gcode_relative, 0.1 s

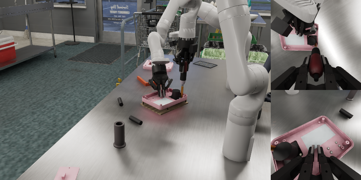R 414 -7 51, -29 64 -71, 91 42 1, 8. L 317 -37 188, 0 -2 -100, -50 -86 1, 29. Camera 152 1186 579, 29 -87 -39, -95 -32 0

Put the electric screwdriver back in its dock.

T1 G91 G1 X0.5 Y-1.3 Z0.5 A0.0 B0.0 C0.0 S8.9
T2 G91 G1 X0.2 Y0.3 Z8.0 A0.0 B0.0 C0.0 S0.0
